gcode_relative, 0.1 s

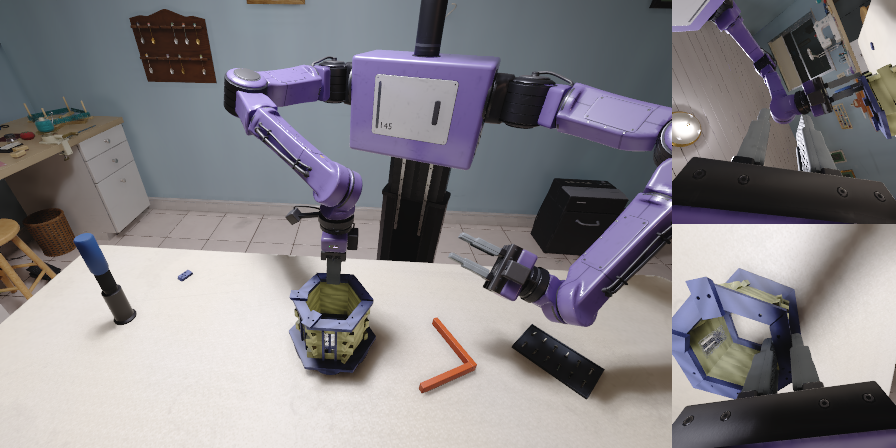R 480 -34 142, 4 0 -100, -92 -39 -4, 19. L 389 198 235, 1 -97 26, 67 -19 -72, 33. Base. Camera 942 199 620, -74 -37 -56, -45 89 1

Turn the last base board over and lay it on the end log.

T1 G91 G1 X0.4 Y-0.3 Z-1.5 A0.0 B0.0 C0.0 S0.1
